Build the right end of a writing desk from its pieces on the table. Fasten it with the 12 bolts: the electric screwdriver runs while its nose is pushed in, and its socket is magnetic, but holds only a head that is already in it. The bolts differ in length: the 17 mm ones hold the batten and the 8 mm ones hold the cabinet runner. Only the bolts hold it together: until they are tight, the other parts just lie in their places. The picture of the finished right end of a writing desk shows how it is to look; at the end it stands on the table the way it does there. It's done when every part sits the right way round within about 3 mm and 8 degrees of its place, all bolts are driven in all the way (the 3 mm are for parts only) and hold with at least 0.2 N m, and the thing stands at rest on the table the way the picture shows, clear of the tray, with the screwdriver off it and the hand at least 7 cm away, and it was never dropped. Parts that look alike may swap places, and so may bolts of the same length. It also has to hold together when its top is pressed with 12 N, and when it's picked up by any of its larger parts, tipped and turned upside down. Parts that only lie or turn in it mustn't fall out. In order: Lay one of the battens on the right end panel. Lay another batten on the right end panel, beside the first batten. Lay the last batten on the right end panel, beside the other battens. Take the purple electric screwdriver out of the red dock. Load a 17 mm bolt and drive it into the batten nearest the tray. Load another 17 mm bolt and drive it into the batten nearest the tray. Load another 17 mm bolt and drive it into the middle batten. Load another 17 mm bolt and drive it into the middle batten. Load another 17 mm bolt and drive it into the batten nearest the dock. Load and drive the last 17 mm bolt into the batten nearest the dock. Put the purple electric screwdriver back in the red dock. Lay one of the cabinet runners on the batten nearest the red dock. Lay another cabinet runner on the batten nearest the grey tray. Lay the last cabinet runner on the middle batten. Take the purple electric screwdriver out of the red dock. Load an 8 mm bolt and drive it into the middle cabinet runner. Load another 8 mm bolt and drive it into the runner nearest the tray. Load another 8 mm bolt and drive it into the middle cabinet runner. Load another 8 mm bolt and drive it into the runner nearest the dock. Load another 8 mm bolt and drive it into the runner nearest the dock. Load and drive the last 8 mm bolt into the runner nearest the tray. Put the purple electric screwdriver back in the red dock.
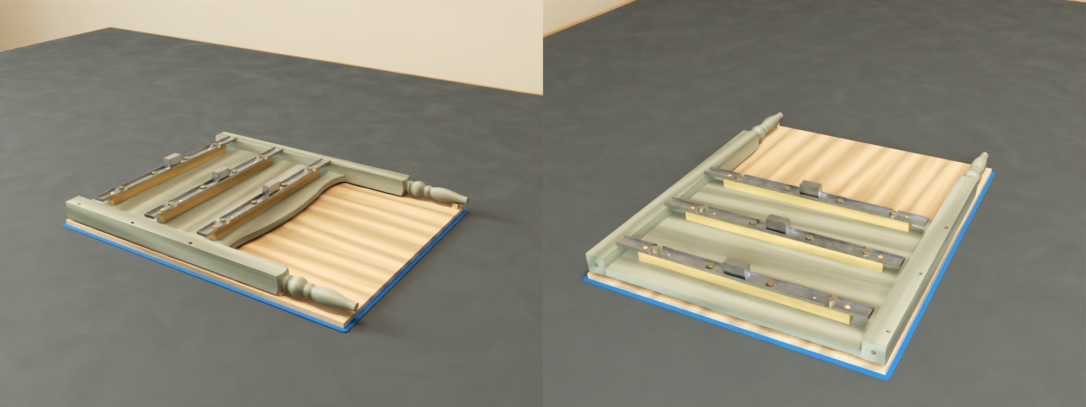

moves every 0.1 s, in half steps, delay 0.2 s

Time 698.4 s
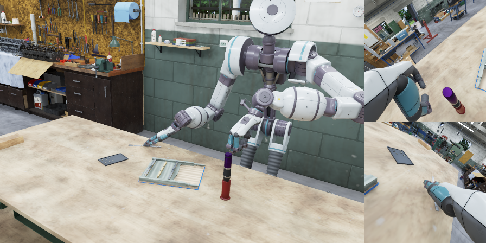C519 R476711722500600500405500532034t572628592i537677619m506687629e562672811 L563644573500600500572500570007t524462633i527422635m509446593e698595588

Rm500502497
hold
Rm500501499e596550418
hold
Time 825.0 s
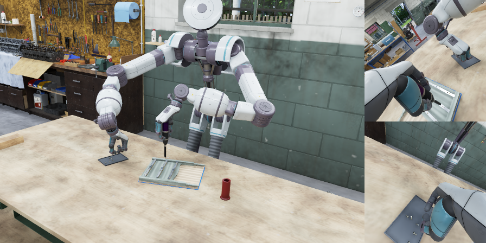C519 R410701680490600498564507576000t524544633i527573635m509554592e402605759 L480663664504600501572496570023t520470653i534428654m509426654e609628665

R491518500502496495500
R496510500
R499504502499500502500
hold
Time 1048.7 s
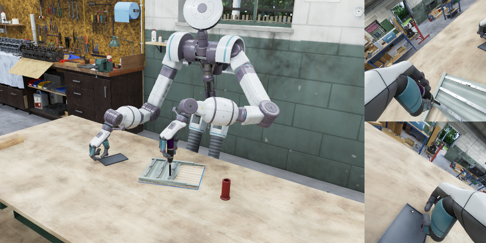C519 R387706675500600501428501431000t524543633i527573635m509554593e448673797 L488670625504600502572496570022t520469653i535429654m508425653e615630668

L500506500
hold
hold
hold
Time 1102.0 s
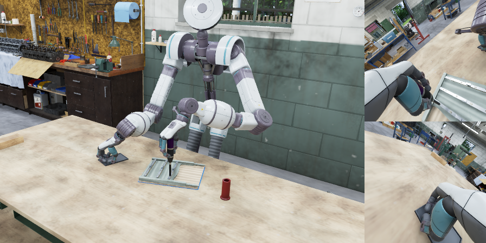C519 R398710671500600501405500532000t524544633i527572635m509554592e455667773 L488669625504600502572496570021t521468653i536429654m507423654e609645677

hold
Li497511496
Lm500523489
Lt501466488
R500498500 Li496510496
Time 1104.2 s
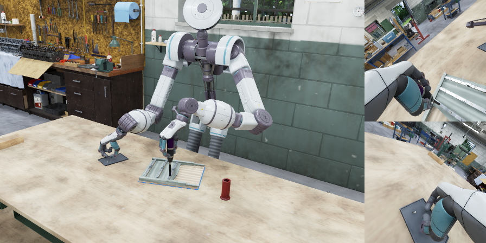C519 R399706682500600500405500532000t524543633i527573636m509555592e455672783 L488669625504600502572496570021t520468653i536429654m508423654e609645677

Lt503466488
hold
Lt504466489i496510496m497523489
hold
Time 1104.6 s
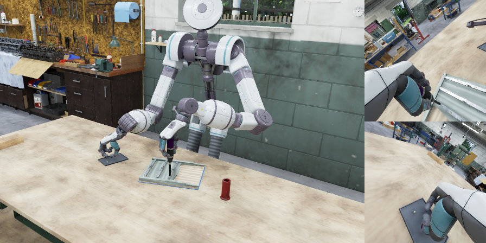C519 R399706682500600500405500532000t524543633i527573636m509555592e455672783 L488669625504600502572496570022t519469653i536429654m511423654e609645677

hold
Lt504466489
Lm497523488
hold
Lt505466488
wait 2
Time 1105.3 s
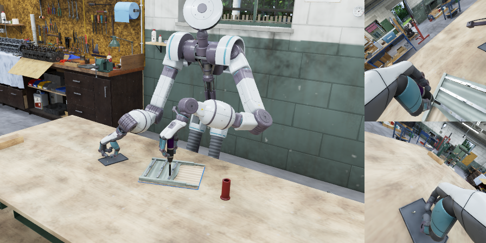C519 R399706682500600500405500532000t524543633i527573636m509555592e455672783 L488669625504600502572496570022t519469653i535429654m511423654e609645677

Lt505465488m496524488
Li496511496
R501502494500496500500 Lt505465488
R498502484500490500500
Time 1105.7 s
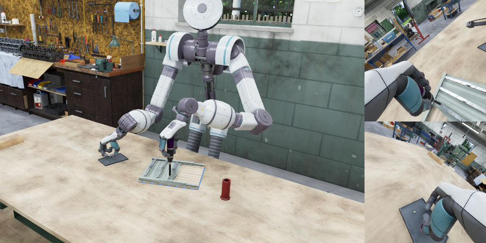C519 R399706682500600500405500532000t524543633i527573636m509555592e455672783 L488669625504600502572496570023t520469653i535429654m511423654e609645677

R497504472500480500500
R496506461499474502500 Lt505465488
R497508463499476502500
R498510475498484499500
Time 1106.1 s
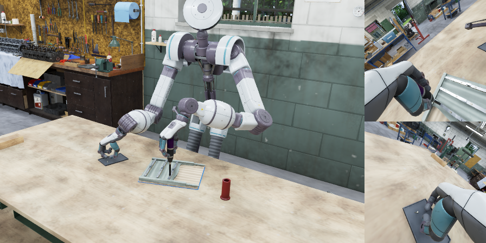C519 R399706678500600500403500525000t524543633i527573636m509555592e454671782 L488669625504600502572496570023t521469653i535429654m511424654e609645677

R501512487498490499500
R502510496
R500506500e496498505
hold
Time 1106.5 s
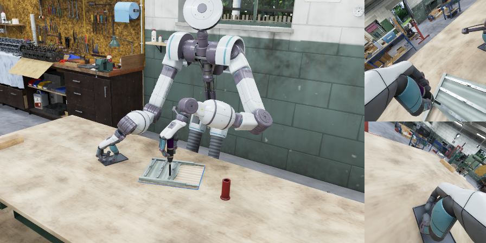C519 R399709672500600500401500511000t524543633i527573636m509555592e452670781 L487669625504600502572496570023t521469653i535429654m511424654e609645677

Ri499500500
Lt505465488
hold
hold
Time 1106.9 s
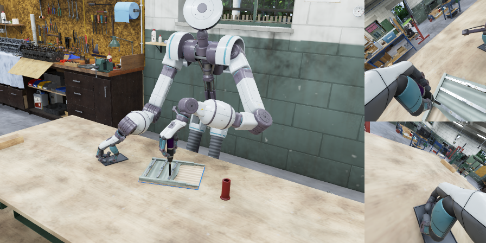C519 R399709672500600500401500511000t524543633i527573635m509555592e451669782 L488669625504600502572496570023t521469653i535429654m511424654e609644677

hold
R499502502t500502500i500498500
Rt500505500i501495500
hold
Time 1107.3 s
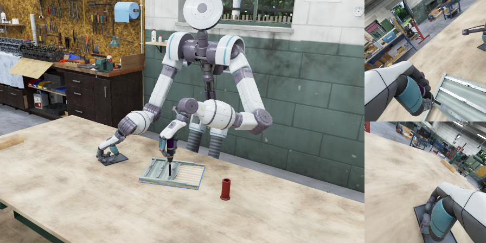C519 R399709672500600500401500511000t524543633i527573635m509555592e451669782 L488669625504600502572496570023t522470653i535428654m511424654e609644677

Rt500504500i501496501
Rt500504500i500496501
Rt500500499i500499499
Rt500502498i500497498m500500497
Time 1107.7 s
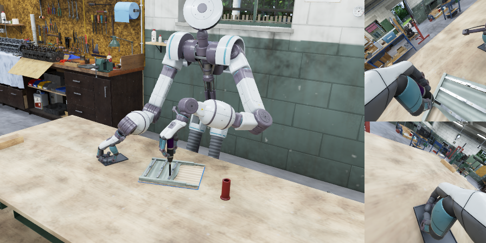C519 R398709673500600500401500511000t524548634i528568636m509555592e451670782 L488669625504600502572496570023t522470653i535428654m511424654e609644677

Rt501504497i501496497m500499496 Li497511496
hold
Rm500500496
Rm500500496 Lm496524487
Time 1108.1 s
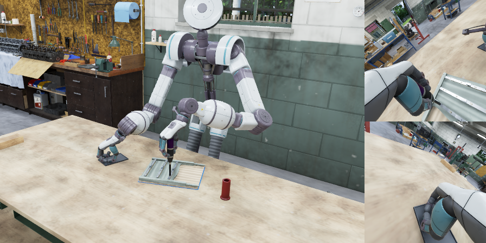C519 R398710673500600500401500511000t524548633i528568635m509554589e451670782 L488669625504600502572496570023t522470653i536429654m511424654e609644677

Rm500500496e549514485
Rt500503499i500497499m500500499 Lm497523488
Rt500501500i500499500m500500502 Lm501519490
Rt500499500i500501500 Lt501465488i497512495
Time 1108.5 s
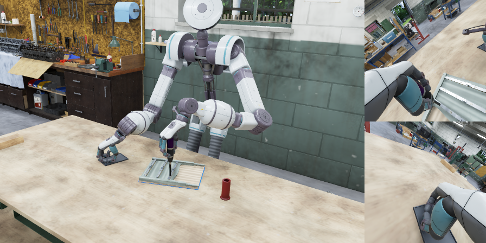C519 R398710673500600500401500511000t524548633i528568635m509554585e458671780 L487669625504600502572496570022t524469653i535428654m506426653e609645677

Li497513495m503517491
Rt500498500i500502500 Lt499465488i496513495m501519490
R500500500
Rt500497500i499504501
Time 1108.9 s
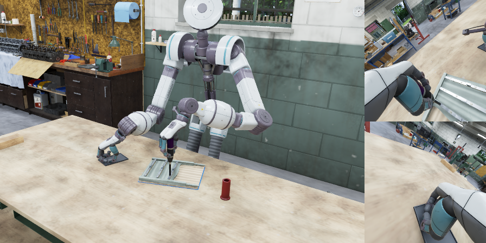C519 R399710673500600500401500511000t524547633i528568635m509554587e458671780 L488669625504600502572496570022t525469653i536428654m507426653e609644677

Rt500499500
Ri499504501
Ri500503500 Lt499465488m501520489
hold
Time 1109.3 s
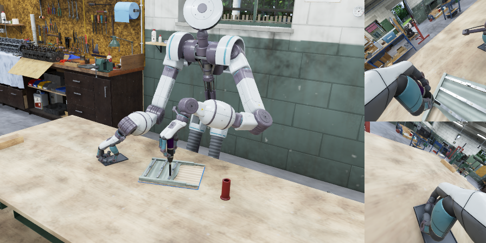C519 R399710673500600500401500511000t524545633i527571635m509554587e457671780 L488669625504600502572496570022t524469653i535428654m506425653e609644677

R499500497
R500500496 Lm499522489
Lm499522488
Rt500502500i500499501m500500506
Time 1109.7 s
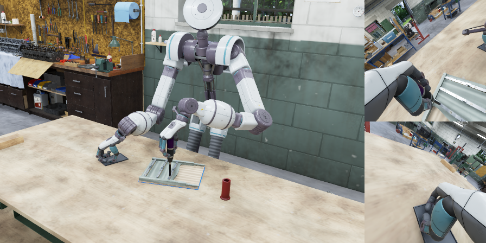C519 R399710672500600500401500511000t524545633i527573635m509554587e457671780 L488669625504600502572496570022t521469653i535428654m508424654e609645677

R500502500t500505500i500496500
Ri500496500 Li497512496
Rt500504500i500495500 Lm498523488
Rt500503500i500496500 Li497511496
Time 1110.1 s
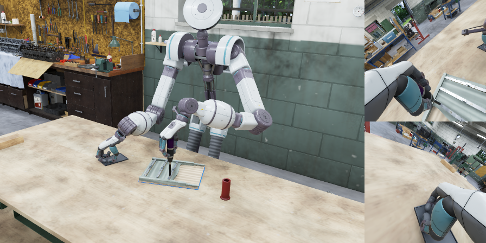C519 R398709672499600500401499511000t524548633i527571635m509554592e457671779 L488669625504600502572496570022t521469653i535429654m510424654e609644677

Ri501496500
Rt500500499i500499500 Lt503465488i497509496
Rt500502498i500498499m500500497 Lt504466489
Rm500499496 Li497508497
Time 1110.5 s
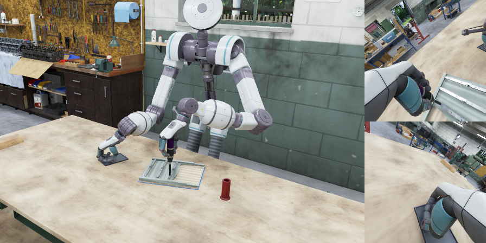C519 R399710672500600500401500511000t524551633i528567635m509554593e457671779 L488669625504600502572496570023t519470653i536429654m512423654e609645677

Rt500503499 Lt504465488
Rm500500496 Lt505465488i496509497
Rm500500496
Rt501502499 Lm494524487
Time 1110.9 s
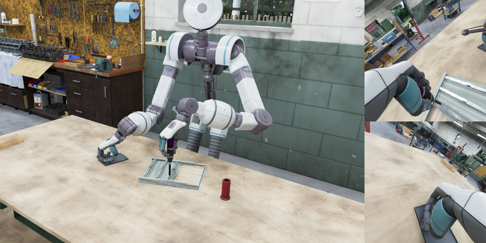C519 R399710672500600500401500511000t524551632i528567635m509553589e458671779 L488669625504600502572496570023t520470653i536429654m513423654e609645677

Rm500501497e615514455 Li497510496
R500498500 Li497512496m497523488
R507498503i500498499m500501500e553504480 Lt502466488i498513495m506516492
R499492502e489498506 Lt500466488m507515493
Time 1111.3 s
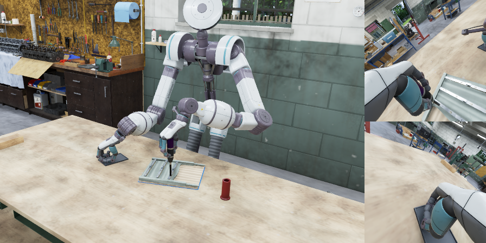C519 R398709672500600499401500511000t524551632i528567635m509554586e464672777 L487669625504600502572496570020t523468653i534428654m502427652e609645677

R497490503m500500502e476498509 Lt499466488i497512495m504517491
R498494504 Li496511496m501522489
Li496510496
hold
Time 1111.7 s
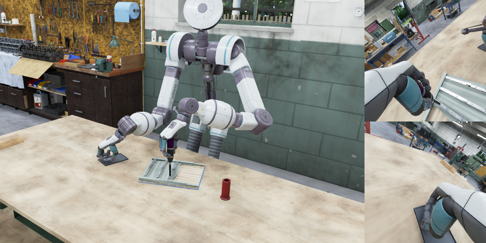C519 R398708672500600500401500511000t524551632i528567635m509555586e468673776 L487669625504600502572496569021t523468653i536429654m507424654e609645677

Lt500466488
R500500500
hold
hold
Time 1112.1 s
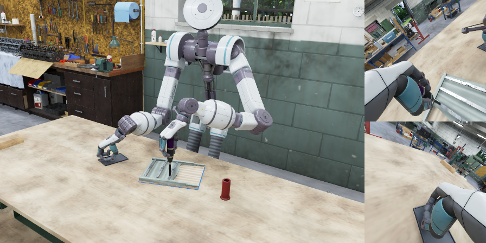C519 R399708672500600500401500511000t524551632i528567635m509555586e468673775 L488669624504600502572496570022t522468653i536429654m510423654e609644677

R500496500
R503490499 Lm497524488
R507484499503496503500
R513480499506488507500 Lt502466488
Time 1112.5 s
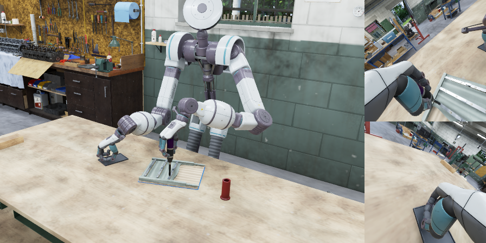C519 R399707672500600500401500511000t524551632i528567635m509555586e468672775 L487669625504600502572496570022t521468653i536429654m510423654e609644677

R521480498509480513500e487504518 Lm498523488
R526484496514472517500
R528488495518464523500e469506534 Lm499523488
R530494496520460524500e450502543 Li497511496m502522489
